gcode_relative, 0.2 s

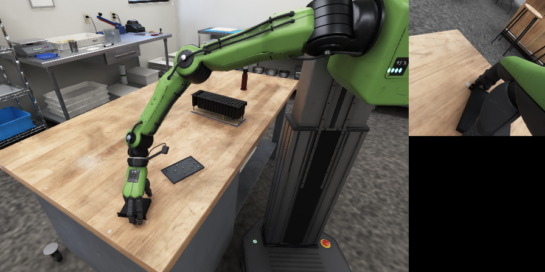R 147 -639 15, 0 4 -100, 99 -10 0, 96, tips 15 -9 124, 24 101 126, 6 103 125, -10 40 66. Base. Camera 639 -423 606, -84 -3 -54, -3 100 0

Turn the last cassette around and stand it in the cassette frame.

G91 G1 X0.0 Y0.0 Z0.0 A0.0 B0.0 C0.0 S86.5
M100 (thumb) -0.1 8.8 -0.4
M100 (index) -0.2 -7.8 -0.9
M100 (middle) 0.0 -8.5 -0.8
